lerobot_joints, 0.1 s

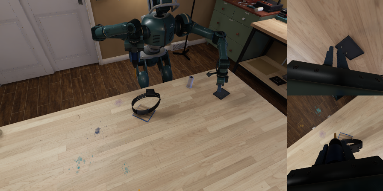R joints 132 62 -103 100 -66 111 -121, 399 -333 1107, 0 -1 -100, 34 94 -1, 38. L joints 89 30 -95 65 -98 78 -97, 619 226 851, 17 8 -98, -71 70 -7, 12. Torso joints 321. Base. Camera 1222 -603 1691, -64 26 -72, 37 93 0
{"right_j1.pos": 132.1, "right_j2.pos": 62.3, "right_j3.pos": -102.9, "right_j4.pos": 99.5, "right_j5.pos": -66.5, "right_j6.pos": 111.0, "right_j7.pos": -120.8, "right_grip.pos": 34, "left_j1.pos": 88.5, "left_j2.pos": 30.0, "left_j3.pos": -95.3, "left_j4.pos": 65.4, "left_j5.pos": -98.2, "left_j6.pos": 78.4, "left_j7.pos": -97.3, "left_grip.pos": 11, "t1.pos": 320.9, "forward.pos": 0.0, "left.pos": 0.0, "turn_left.pos": 0.0}

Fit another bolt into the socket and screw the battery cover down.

{"right_j1.pos": 132.2, "right_j2.pos": 62.2, "right_j3.pos": -102.8, "right_j4.pos": 99.4, "right_j5.pos": -66.4, "right_j6.pos": 111.1, "right_j7.pos": -120.7, "right_grip.pos": 25, "left_j1.pos": 87.0, "left_j2.pos": 32.1, "left_j3.pos": -96.2, "left_j4.pos": 63.3, "left_j5.pos": -99.0, "left_j6.pos": 74.8, "left_j7.pos": -116.2, "left_grip.pos": 11, "t1.pos": 321.0, "forward.pos": 0.0, "left.pos": -0.2, "turn_left.pos": 0.0}
